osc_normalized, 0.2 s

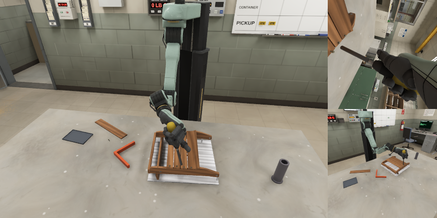R 707 459 229, 88 29 -38, -27 96 12, 0, tips 79 115 95, 28 40 87, 7 38 84, -14 34 71. Base. Camera 1148 823 768, -64 -56 -53, -65 76 -1

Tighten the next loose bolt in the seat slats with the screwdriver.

[-0.011, 0.045, 0.037, -0.204, -0.116, 0.005, 1.00, 0.000, 0.000, 0.000, 0.000, 0.000, 0.000, 0.000, 0.000, 0.000, 0.000, 0.000, 0.000, 0.000, 0.000, 0.000]
